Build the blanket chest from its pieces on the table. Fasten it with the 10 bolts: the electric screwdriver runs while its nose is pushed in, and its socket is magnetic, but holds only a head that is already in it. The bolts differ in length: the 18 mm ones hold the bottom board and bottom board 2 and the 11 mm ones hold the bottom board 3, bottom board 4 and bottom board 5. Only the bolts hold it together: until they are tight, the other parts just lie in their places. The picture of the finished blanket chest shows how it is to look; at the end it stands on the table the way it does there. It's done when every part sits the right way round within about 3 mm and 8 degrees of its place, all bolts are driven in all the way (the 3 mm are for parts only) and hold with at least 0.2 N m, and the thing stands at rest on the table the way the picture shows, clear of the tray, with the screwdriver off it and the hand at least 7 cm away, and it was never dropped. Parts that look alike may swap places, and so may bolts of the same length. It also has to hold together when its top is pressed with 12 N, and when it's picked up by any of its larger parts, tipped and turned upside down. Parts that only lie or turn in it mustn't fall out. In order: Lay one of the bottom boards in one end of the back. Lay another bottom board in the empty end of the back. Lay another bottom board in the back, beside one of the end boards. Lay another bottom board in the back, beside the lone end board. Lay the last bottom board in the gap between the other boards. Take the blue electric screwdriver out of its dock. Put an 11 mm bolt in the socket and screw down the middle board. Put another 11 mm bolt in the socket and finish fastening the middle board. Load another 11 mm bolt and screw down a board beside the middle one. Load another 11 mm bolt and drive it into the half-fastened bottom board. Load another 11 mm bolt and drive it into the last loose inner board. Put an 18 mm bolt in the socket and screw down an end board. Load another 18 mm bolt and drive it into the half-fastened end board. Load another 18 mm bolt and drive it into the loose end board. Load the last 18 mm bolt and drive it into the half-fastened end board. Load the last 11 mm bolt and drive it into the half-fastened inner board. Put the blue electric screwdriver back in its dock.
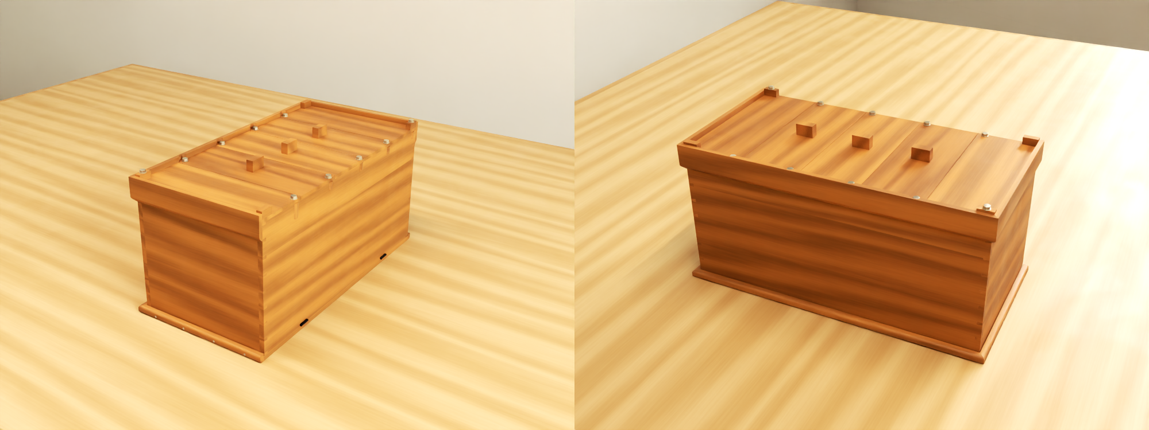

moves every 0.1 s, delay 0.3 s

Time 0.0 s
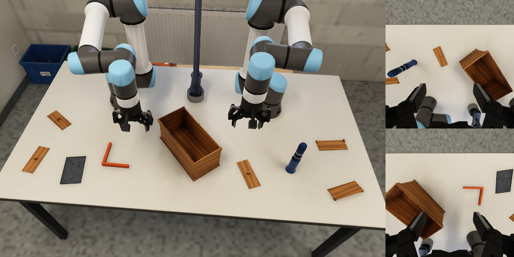C552 R444720419501600499400501507085 L550708414500600500400500508085

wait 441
L501501500500499500482
L505502499500498500500
L510505497500496500500
L518509495500491500500
L525513494500487500500
L532517493499484501500
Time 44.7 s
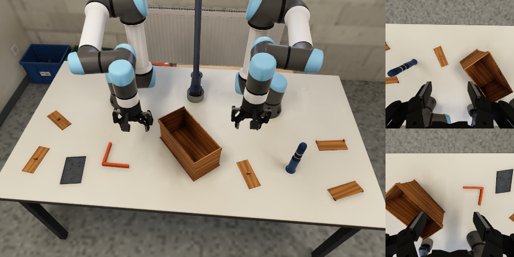C552 R444720419501600499400501507085 L553709413500600500400500504068

L534519493499483501500
L536519493499482500500
L535519493500482500500
L535521492500482500500
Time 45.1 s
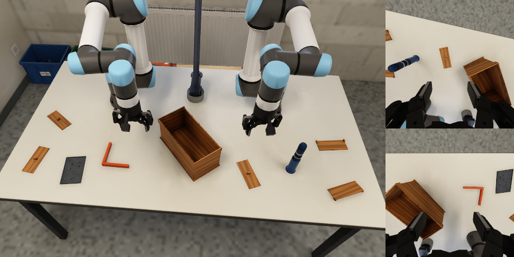C552 R444720419501600499400501507085 L566716410498600499402498481067

L535522492499482499500
L536521491499481499500
L536520491499481500500
L535520492499482500500
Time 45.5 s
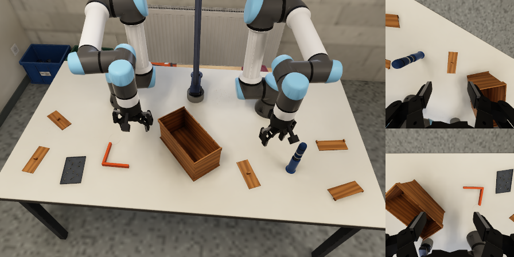C552 R444720419501600499400501507085 L581725407498600499411498455067

L536521493499482499500
L536522493499482499500
L536522492499482500500
L537521492499481500500
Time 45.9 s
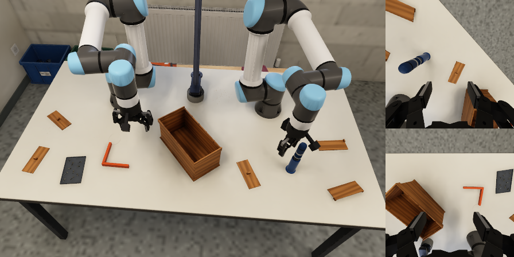C552 R444720419501600499400501507085 L597734404499600498427497432067

L536521492499482499500
L536524492499482499500
L537527492499481499500
L537530492499481499500
